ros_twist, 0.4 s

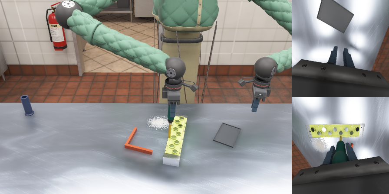R 717 -123 192, 1 1 -100, 100 -1 1, 34. L 631 264 152, 1 0 -100, -97 26 -1, 19. Base. Camera 1618 -223 877, -83 -1 -56, -1 100 0

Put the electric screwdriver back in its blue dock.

right_twist: {linear: {x: -0.040, y: 0.008, z: 0.007}, angular: {x: -0.04, y: -0.26, z: 0.00}}
right_gripper: {position: 0.000}
left_twist: {linear: {x: 0.000, y: 0.000, z: 0.000}, angular: {x: 0.00, y: 0.00, z: 0.00}}
left_gripper: {position: 0.019}
cmd_vel: {linear: {x: 0.000, y: 0.000}, angular: {z: 0.000}}
